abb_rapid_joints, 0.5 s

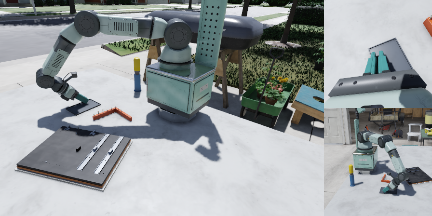R joints 49 79 3 64 -27 79 -19, 251 -427 23, -69 16 -70, 22 98 0, 10. Camera 778 489 527, -70 -53 -48, -61 79 3
MoveAbsJ [48.7,78.7,3.2,63.8,-26.9,79.0,-18.8], vmax, fine, tool0;
g_MoveTo 9.7;

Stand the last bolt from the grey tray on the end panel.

MoveAbsJ [48.6,79.0,3.1,63.6,-26.9,78.9,-18.8], vmax, fine, tool0;
g_MoveTo 9.8;
